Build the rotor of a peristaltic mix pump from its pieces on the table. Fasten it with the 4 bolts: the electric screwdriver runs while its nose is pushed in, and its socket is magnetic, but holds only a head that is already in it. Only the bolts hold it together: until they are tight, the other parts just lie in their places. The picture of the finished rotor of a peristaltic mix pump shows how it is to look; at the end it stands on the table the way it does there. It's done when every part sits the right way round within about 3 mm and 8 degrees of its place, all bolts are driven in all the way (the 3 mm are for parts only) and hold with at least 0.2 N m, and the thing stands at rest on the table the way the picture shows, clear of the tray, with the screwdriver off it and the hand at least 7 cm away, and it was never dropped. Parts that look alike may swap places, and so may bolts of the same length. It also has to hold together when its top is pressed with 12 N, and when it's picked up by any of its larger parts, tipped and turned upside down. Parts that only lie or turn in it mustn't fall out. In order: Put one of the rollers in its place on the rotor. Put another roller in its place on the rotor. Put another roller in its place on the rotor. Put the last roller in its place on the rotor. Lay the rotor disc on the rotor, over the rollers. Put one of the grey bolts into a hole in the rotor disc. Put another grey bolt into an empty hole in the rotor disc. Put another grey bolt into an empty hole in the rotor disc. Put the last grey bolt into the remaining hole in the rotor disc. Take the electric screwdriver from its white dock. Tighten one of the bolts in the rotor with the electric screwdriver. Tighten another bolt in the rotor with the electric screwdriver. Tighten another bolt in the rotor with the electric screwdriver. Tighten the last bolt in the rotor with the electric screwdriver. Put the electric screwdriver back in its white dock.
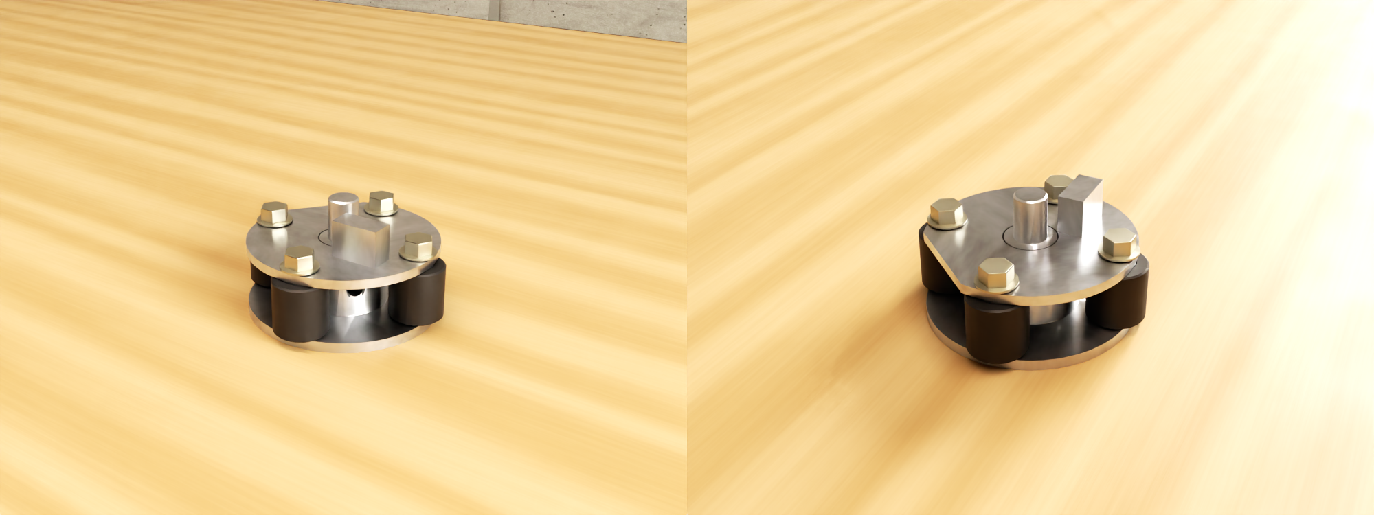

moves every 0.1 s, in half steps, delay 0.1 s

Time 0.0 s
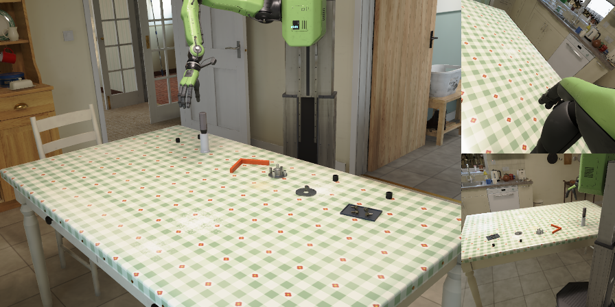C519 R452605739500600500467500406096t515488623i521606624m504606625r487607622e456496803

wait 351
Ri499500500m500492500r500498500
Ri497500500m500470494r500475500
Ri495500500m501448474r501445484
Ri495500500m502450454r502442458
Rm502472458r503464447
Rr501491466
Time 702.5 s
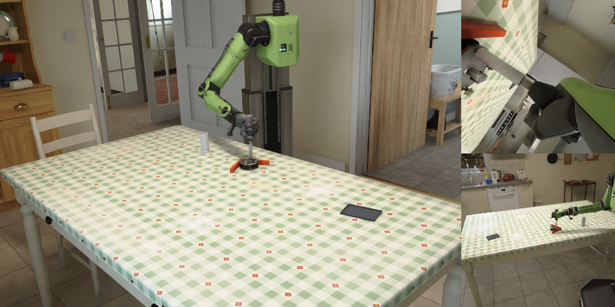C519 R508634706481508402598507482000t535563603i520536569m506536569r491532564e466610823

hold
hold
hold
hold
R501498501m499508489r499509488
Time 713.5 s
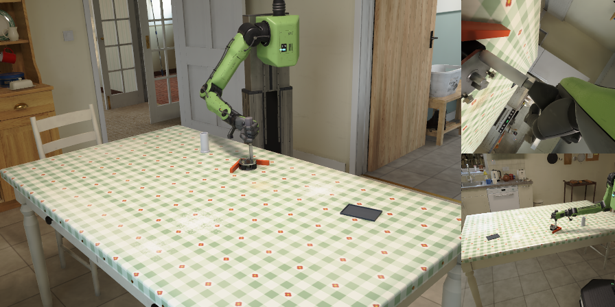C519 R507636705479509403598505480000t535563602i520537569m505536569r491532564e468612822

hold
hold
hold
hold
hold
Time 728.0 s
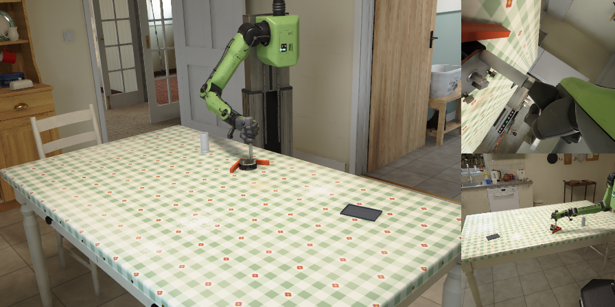C519 R507636705480508402598506480000t535563603i520537569m505536569r491532564e468612823

hold
hold
Rm501508489
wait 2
R500506506
R513496510499498504500
R517492511m500508489
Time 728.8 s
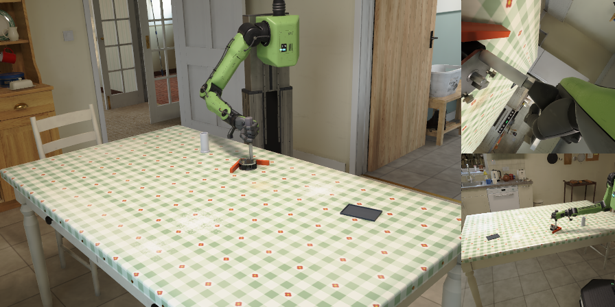C519 R507636705480508402598506480000t535563603i520537569m506536569r491532564e468612823

R512496508
R507492507500498500500
R509482511501496499500
R509476514501494499500
hold
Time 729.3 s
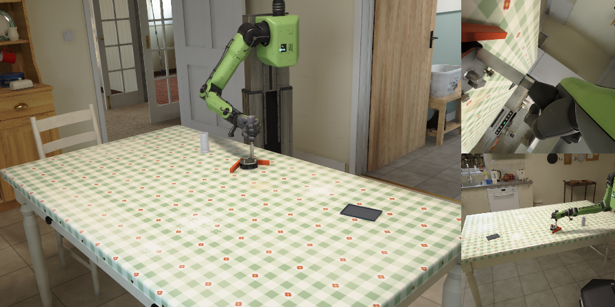C519 R510634707481506402598508482000t535563603i520536569m506536569r491532564e468612824

hold
hold
hold
hold
R500498503501500499500
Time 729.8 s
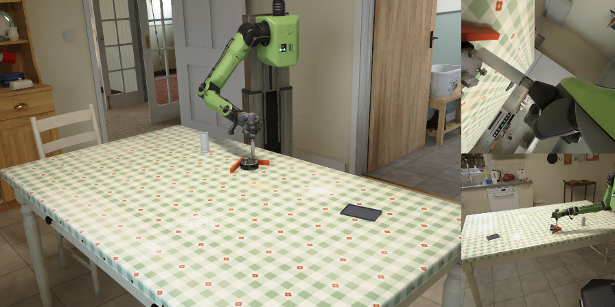C519 R511632708483506402598508484000t535563603i520536569m506536569r491532564e466610824

hold
hold
R500498500m499508489
hold
hold
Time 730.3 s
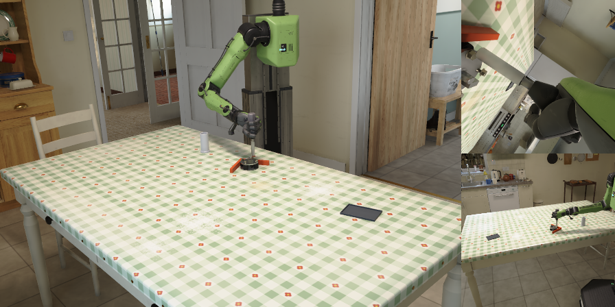C519 R511632708483507402598507484000t535563603i520536569m505536569r491532564e466610824

hold
hold
hold
Rm500508489
hold
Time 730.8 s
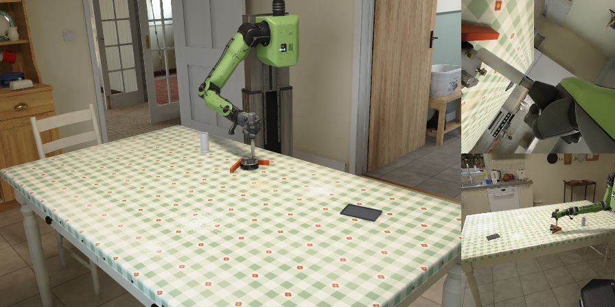C519 R511632708483506402598507483000t535563603i520536569m505536569r491532564e466611824

hold
hold
hold
hold
hold
Rm501508489
hold
hold
hold
hold
hold
Rm500508490
hold
hold
hold
Rr499509489
Rm499508489
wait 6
Ri502509487
Rm500508489
hold
hold
hold
Rr500509488
Ri501509487
hold
hold
Rm501508489
hold
hold
hold
hold
hold
Rm500508489
Rr499508488
hold
Rm499508489
Ri501510487
hold
hold
hold
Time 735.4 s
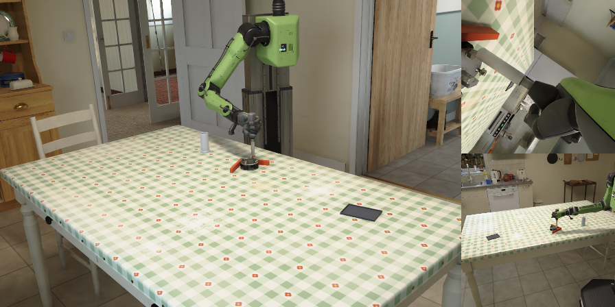C519 R511632708483506402598507483000t535563603i520537569m506536569r491532564e466611824

hold
hold
hold
hold
hold
Rm500508490
hold
hold
hold
hold
hold
Rm501508489
hold
hold
hold
hold
hold
Ri502510488m500508489
hold
hold
hold
hold
Rm499508489
hold
hold
hold
hold
Ri501509487
Rr499509489
hold
Rm500508489
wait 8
Rm501508489
hold
hold
hold
Rm500508489r499508488
hold
hold
hold
hold
hold
Rr500509488
hold
Rm499508489
hold
hold
hold
hold
hold
Rm500508489
hold
hold
hold
Rr499508488
hold
hold
R500490500
R501482493503502500500
R501486479503508500500
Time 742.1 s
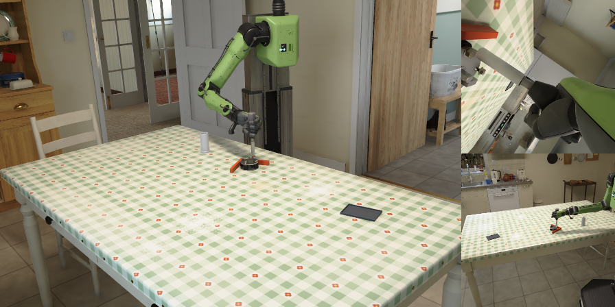C519 R510631707483507402598507483000t535563603i520537569m505536569r491532564e466610824

R503496465503516500500
R505500460504516498500
R506500464503514497500
R504500482
Rm501508489
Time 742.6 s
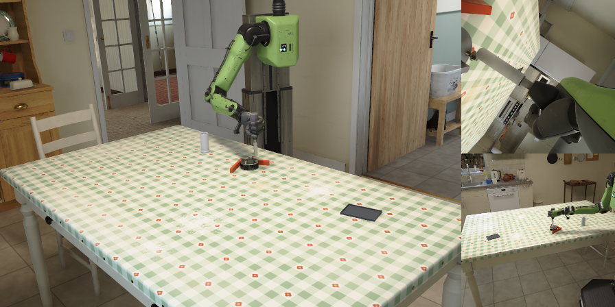C519 R511631698471508405596507472000t535563603i520537569m505536569r491532564e474615818

R500498503
hold
R500498503
Rm500508489
hold
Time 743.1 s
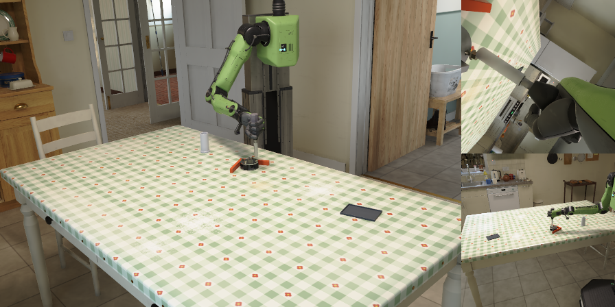C519 R511631698471508405596507471000t535563603i520537569m506536569r491532564e475616818

hold
hold
hold
hold
hold
Rm499508489
hold
hold
hold
hold
hold
Rm500508489
hold
hold
hold
hold
Rr499509489
hold
hold
hold
Rm501508489
hold
hold
hold
Ri501509487m500508489
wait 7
Rm499508489r500509488
hold
hold
hold
hold
hold
Rm500508489
hold
hold
hold
hold
Rr499508488
hold
hold
hold
Rm501508489
hold
hold
hold
hold
R500498500m500508489
R498502493503502500500
R500504486501504501500
R501506484501504501500
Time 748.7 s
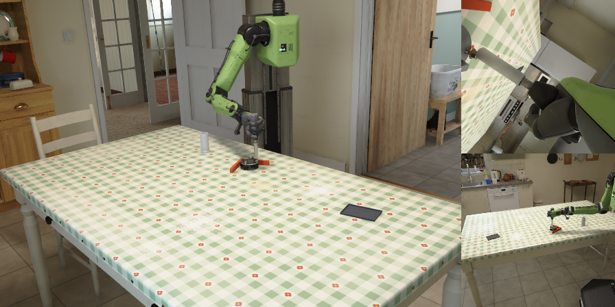C519 R511631697470508405595507471000t535563603i520537569m506536569r491532564e476616817

R501506490
R500506497
R499504501501500499500m499508489
hold
hold
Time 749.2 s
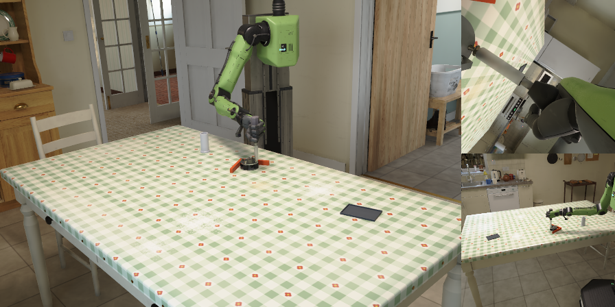C519 R511633694468508406595507468000t535563603i520536569m505536569r491532564e479617815

R497500503
R497498503
R497494503
R499490501
R500492503m500508489
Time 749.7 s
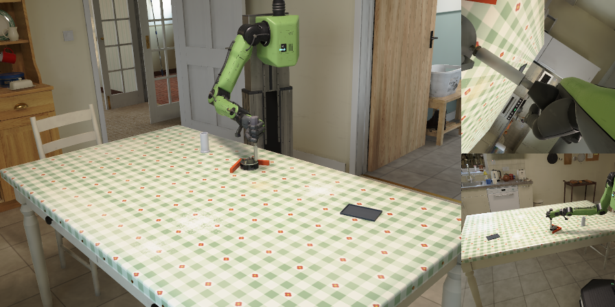C519 R510632695468508406595507468000t535563603i520537569m505536569r491532564e478617815

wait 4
Rm501508489
hold
Ri502509487
hold
hold
hold
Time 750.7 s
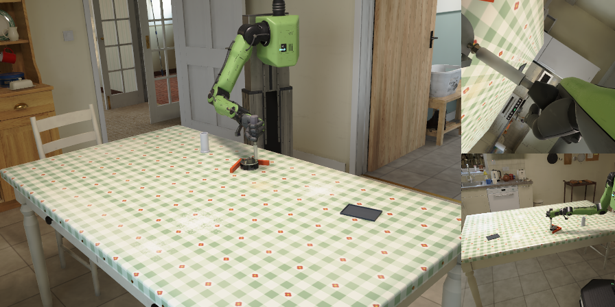C519 R510632695468508406595507468000t535563603i520536569m506536569r491532564e478617815

hold
Rm500508490r499509489
Ri501509487
hold
Rm499508489
hold
hold
hold
hold
hold
hold
hold
hold
Rm500508489
Rr500509488
hold
hold
hold
hold
hold
hold
Rm501508489
hold
hold
hold
Rr499508488
Rm500508489
hold
hold
hold
Rm499508489
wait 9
Rm500508490
hold
hold
hold
hold
hold
Rm501508489
hold
hold
hold
hold
Rr499509489
Rm500508489
R501502501
R503504500
R503506500
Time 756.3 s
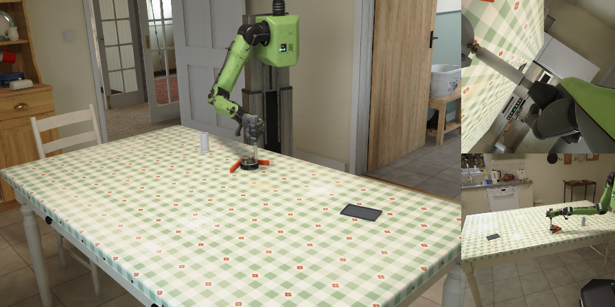C519 R510632694468508406595507468000t535563603i520537569m506536569r491532564e478617815

R500506500m499508489
R497508500
R496510499i501510487
R496514499
R497512497500500500500
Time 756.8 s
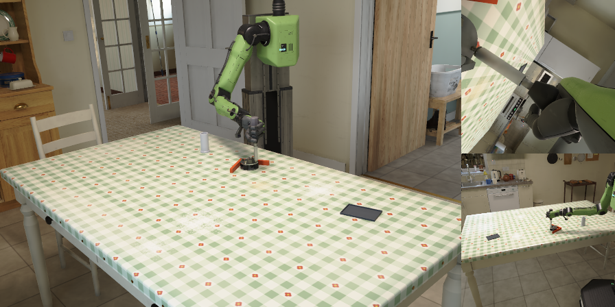C519 R510634694467509406594507468000t535563603i520536569m505536569r491532564e479617815

hold
R498508496
hold
Rm501508489
hold
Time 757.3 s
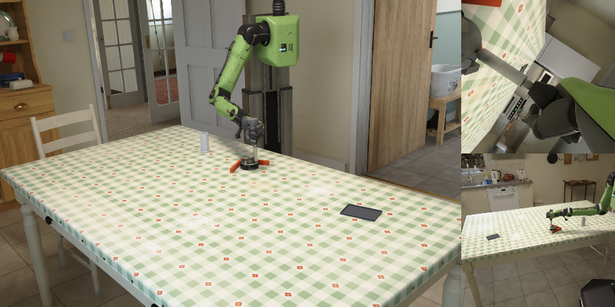C519 R510635695467509406595506468000t535563603i520537569m505536569r491532564e479617815

hold
hold
hold
hold
Rr500508488
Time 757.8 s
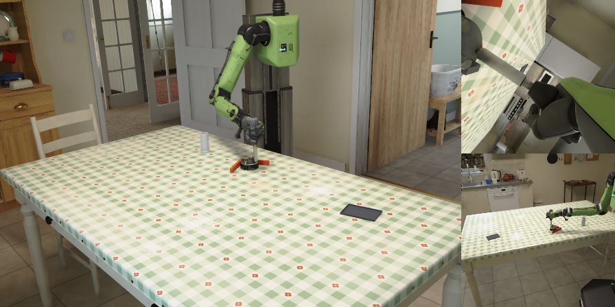C519 R510635694467509406594506468000t535563603i520537569m506536569r491532564e479617815

hold
hold
hold
hold
hold
Rm500508490
hold
hold
hold
hold
hold
hold
hold
Ri502509487
hold
hold
Rm499508489
hold
hold
Rr499509488
hold
hold
Rm500508489
hold
hold
hold
Rm501508490
hold
hold
hold
hold
Rr499509489
hold
hold
hold
Rm500508489
Ri501510488
hold
hold
Rr500509488
hold
hold
hold
hold
Rm499508489
hold
hold
hold
hold
hold
Rm500508489
hold
hold
Rm501508489
Ri502509487
hold
hold
Rr499508488
hold
hold
hold
hold
Ri501510487m500508490
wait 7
Rm499508489
hold
hold
hold
hold
R504502498m500508490
R509498503
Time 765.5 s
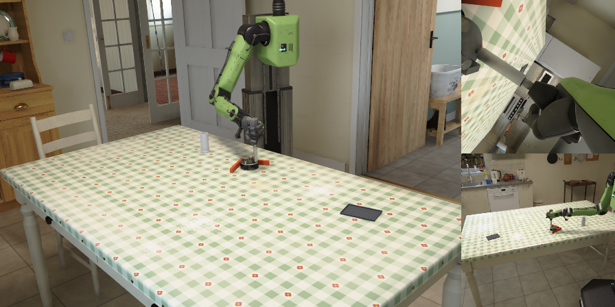C519 R510635694467509406594507468000t535563603i520536569m505536569r491532564e479617815

R519498509499498501500
R529500516500498500500
R533500520501498499500m501508489r500509489
R532500522501498499500
R529500522501498499500
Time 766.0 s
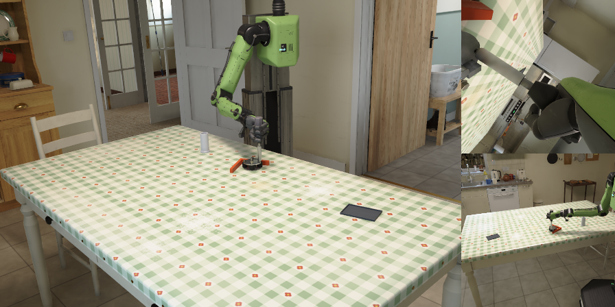C519 R516634698469508405595508470000t535563603i520537569m506536569r491532564e482620818

R526500522501498499500
R517500514
hold
R502500504
hold
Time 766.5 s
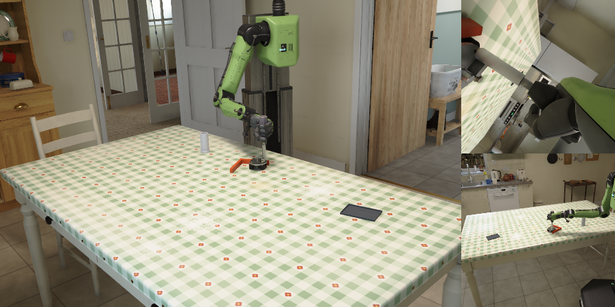C519 R520634701470508405595508471000t535563603i520537569m506536569r491532564e484621820

Rr499509489
hold
hold
hold
Rm500508489
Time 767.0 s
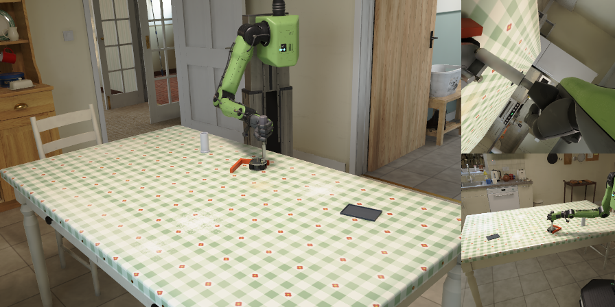C519 R520634701470507405595508471000t535563603i520537569m506536569r491532564e484621820

hold
hold
hold
hold
hold
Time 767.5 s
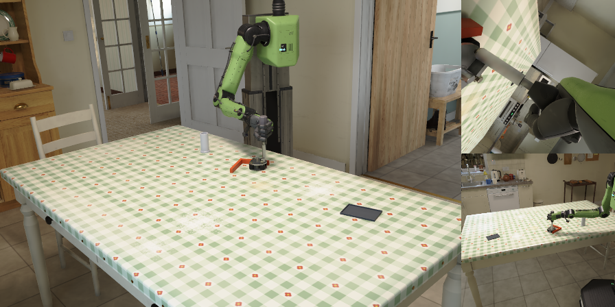C519 R520634701470508405595508471000t535563603i520537569m506536569r491532564e484621820

hold
hold
hold
hold
hold
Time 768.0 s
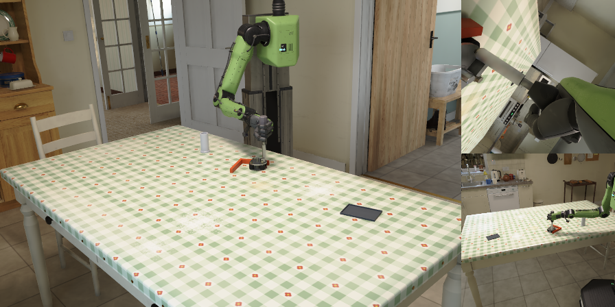C519 R520634701470508405595508471000t535563603i520537569m506536569r491532564e484621820

hold
Ri502509487
Rm499508489
hold
hold
hold
hold
Rm500508489
hold
hold
hold
Rm501508489
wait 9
Rm500508489
Ri501510487
hold
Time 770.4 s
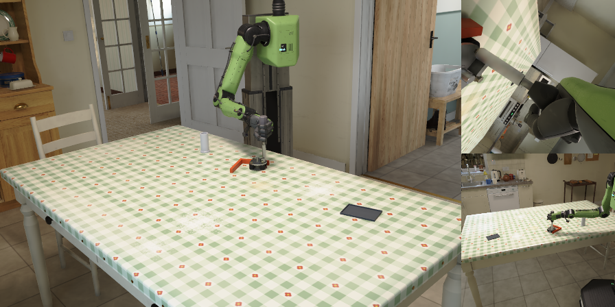C519 R520634701470508405595508471000t535563603i520536569m506536569r491532564e484621820

hold
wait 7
Rm499508489r499509488
R493500499
R480502495
R470500491
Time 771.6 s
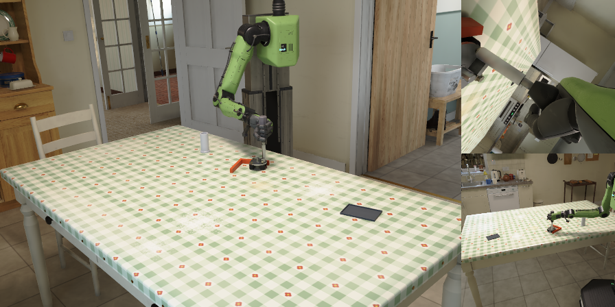C519 R519634700470508405595507471000t535563603i520537569m505536569r491532564e484621820

R464500488
R464500485
R466502487m500508490
R466502487499500501500
R466502487
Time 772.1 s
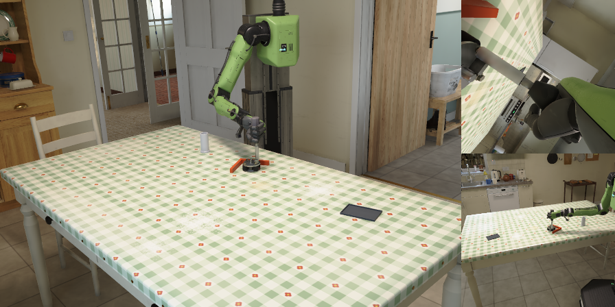C519 R511634697470509405595506470000t535563603i520537569m505536569r491532564e478617818

R474502495
R485502507500496503500
R495502517500494503500m501508489
R498502523499494504500r500509488
R498502526500494503500
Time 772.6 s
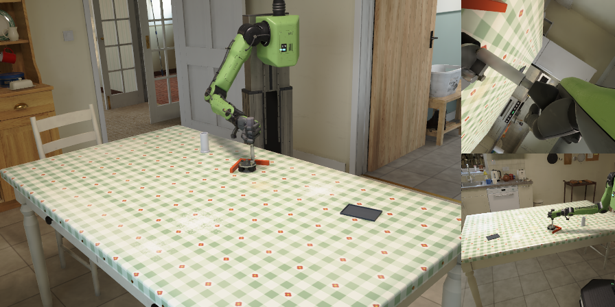C519 R507634697472509405596506472000t535563603i520537569m506536569r491532564e474615817

R499504527500494503500
R499504527500492503500
R499502527501494501500
R501502525503494503500m500508489
R501502525501494501500
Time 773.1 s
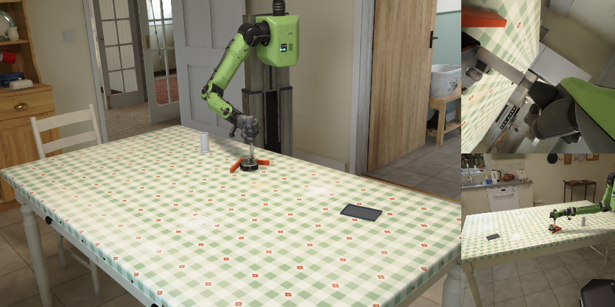C519 R508634703477508403597506477000t535563603i520537569m506536569r491532564e470613821

R500502520i502509487
R500502511501498501500
hold
Rr499509489
hold
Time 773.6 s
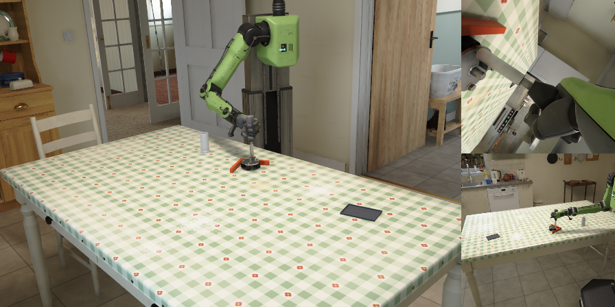C519 R508634705479508402598507480000t535563603i520537569m506536569r491532564e468612822

hold
hold
Ri501509487
Rm499508489
hold
hold
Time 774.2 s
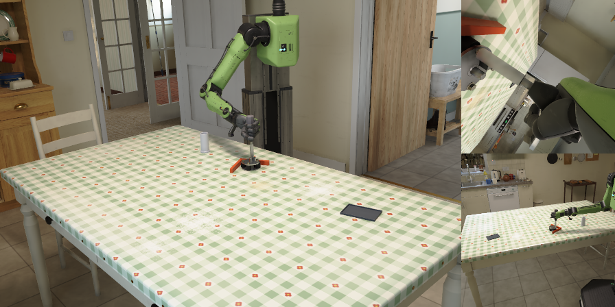C519 R508634705479508402598507480000t535563603i520537569m505536569r491532564e468612822

hold
Rm500508489
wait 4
Rm501508489
hold
hold
hold
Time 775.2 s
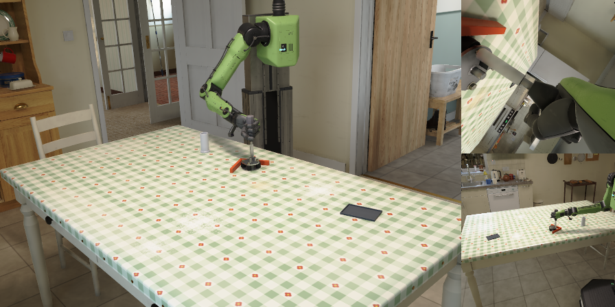C519 R508634705479508402598507480000t535563603i520537569m506536569r491532564e468612822

hold
hold
hold
Rm500508489
hold
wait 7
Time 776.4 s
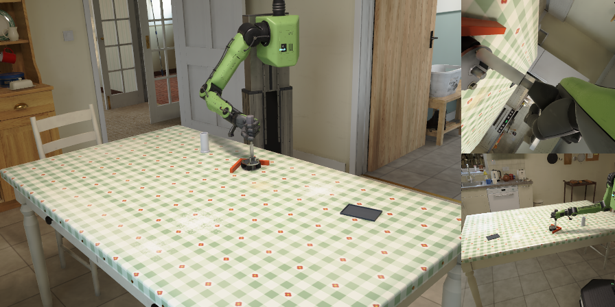C519 R508634705479508402598507480000t535563603i520537569m506536569r491532564e468612822

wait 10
Ri502509486m499508489
hold
hold
hold
Rm500508489
hold
hold
hold
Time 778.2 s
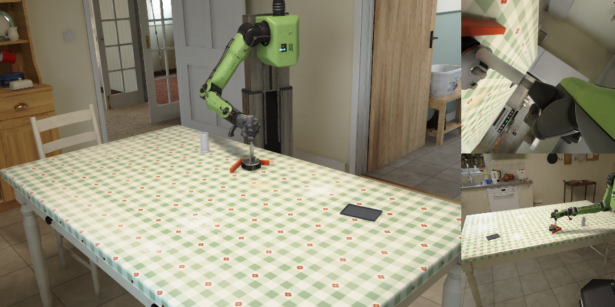C519 R508634705479508402598507480000t535563603i520536569m505536569r491532564e468612822

hold
Ri501509487
hold
Rm501508489
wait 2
R499502504
R500498500503502500500
R498496496
R496494496
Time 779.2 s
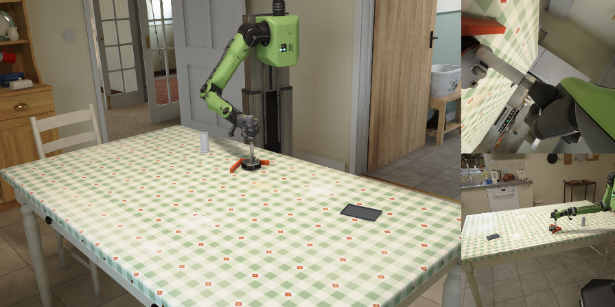C519 R508634704478509403597507479000t535563603i520537569m506536569r491532564e468612822

R492494500500498500500r499509489
R492494509500496500500
R495496514500494500500m500508489
R503496514
R507496513
